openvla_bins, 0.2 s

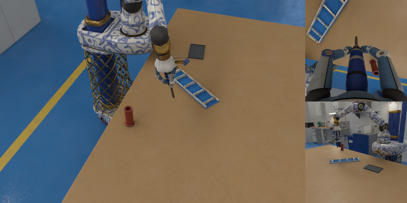R 73 -91 1290, 19 64 75, -64 66 -40, 21, tips 0 -20 145, 18 10 146, -13 8 146. Base. Camera 1056, -1 -71 -71

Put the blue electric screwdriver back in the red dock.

102 127 114 124 121 137 38 128 128 128 128 128 128 128 128 128 128 128 128
